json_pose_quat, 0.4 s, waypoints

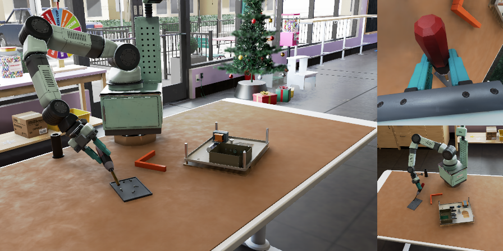R 380 -79 71, 2 66 -75, -10 74 66, 31. Camera 1654 178 572, -95 4 -30, 5 100 -2
{"arm": {"position": [0.380, -0.079, 0.071], "rotation": [0.026, -0.041, 0.934, 0.355], "gripper": 0.031}}

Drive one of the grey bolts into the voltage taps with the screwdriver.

{"arm": {"position": [0.392, -0.073, 0.067], "rotation": [0.026, -0.039, 0.933, 0.356], "gripper": 0.000}}
